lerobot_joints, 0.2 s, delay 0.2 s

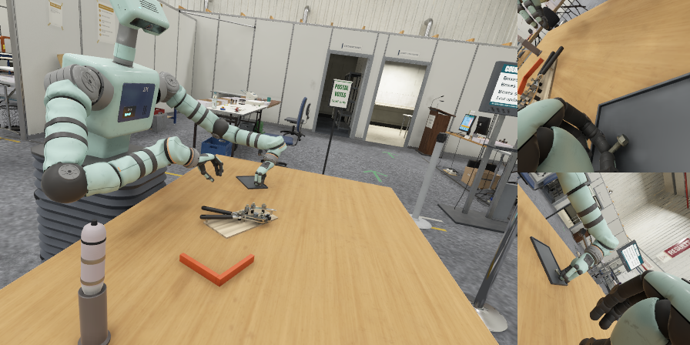R joints 37 48 -48 129 35 -44 30, 430 -21 109, 41 35 -84, 37 78 50, 19, tips 13 23 104, 20 55 106, 5 56 105. L joints 52 38 -24 58 122 -113 -56, 544 254 2, 0 0 -100, 26 97 0, 0, tips 14 -33 90, 16 -45 92, 6 -37 56. Torso joints 205. Base. Camera 739 -945 449, -16 94 -30, 97 21 14
{"right_j1.pos": 37.2, "right_j2.pos": 47.8, "right_j3.pos": -48.5, "right_j4.pos": 129.2, "right_j5.pos": 35.0, "right_j6.pos": -43.8, "right_j7.pos": 29.9, "right_grip.pos": 24, "right_thumb_x.pos": 13.0, "right_thumb_y.pos": 23.3, "right_thumb_z.pos": 104.5, "right_index_x.pos": 19.6, "right_index_y.pos": 55.0, "right_index_z.pos": 105.7, "right_middle_x.pos": 5.3, "right_middle_y.pos": 55.7, "right_middle_z.pos": 105.4, "left_j1.pos": 51.7, "left_j2.pos": 38.3, "left_j3.pos": -24.4, "left_j4.pos": 57.5, "left_j5.pos": 122.0, "left_j6.pos": -112.8, "left_j7.pos": -56.5, "left_grip.pos": 0, "left_thumb_x.pos": 14.4, "left_thumb_y.pos": -32.7, "left_thumb_z.pos": 90.2, "left_index_x.pos": 16.0, "left_index_y.pos": -44.9, "left_index_z.pos": 91.5, "left_middle_x.pos": 5.7, "left_middle_y.pos": -36.6, "left_middle_z.pos": 56.4, "t1.pos": 204.6, "forward.pos": 0.0, "left.pos": 0.0, "turn_left.pos": 0.0}

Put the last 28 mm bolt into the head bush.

{"right_j1.pos": 50.3, "right_j2.pos": 48.9, "right_j3.pos": -56.4, "right_j4.pos": 128.2, "right_j5.pos": 46.7, "right_j6.pos": -52.5, "right_j7.pos": 26.4, "right_grip.pos": 24, "right_thumb_x.pos": 13.2, "right_thumb_y.pos": 23.3, "right_thumb_z.pos": 104.5, "right_index_x.pos": 19.6, "right_index_y.pos": 55.1, "right_index_z.pos": 105.7, "right_middle_x.pos": 5.2, "right_middle_y.pos": 55.8, "right_middle_z.pos": 105.3, "left_j1.pos": 51.6, "left_j2.pos": 40.2, "left_j3.pos": -26.0, "left_j4.pos": 65.2, "left_j5.pos": 124.5, "left_j6.pos": -113.1, "left_j7.pos": -46.9, "left_grip.pos": 0, "left_thumb_x.pos": 15.4, "left_thumb_y.pos": -36.7, "left_thumb_z.pos": 88.2, "left_index_x.pos": 16.7, "left_index_y.pos": -39.9, "left_index_z.pos": 88.4, "left_middle_x.pos": 5.7, "left_middle_y.pos": -36.5, "left_middle_z.pos": 57.1, "t1.pos": 204.8, "forward.pos": 0.0, "left.pos": -0.1, "turn_left.pos": 0.0}
